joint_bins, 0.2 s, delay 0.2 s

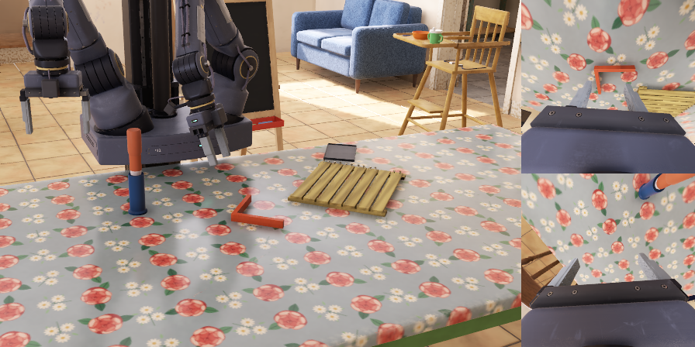R joints 16 15 2 93 -21 69 13, 433 -372 1022, 0 0 -100, 34 94 0, 110. L joints -69 54 -41 104 -4 40 82, 427 4 907, 25 23 -94, -67 74 0, 60. Torso joints 507. Base. Camera 1851 -559 1446, -84 40 -36, 42 91 2

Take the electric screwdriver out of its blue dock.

128 128 128 128 128 128 128 255 128 122 141 109 134 152 117 139 128 128 128 128
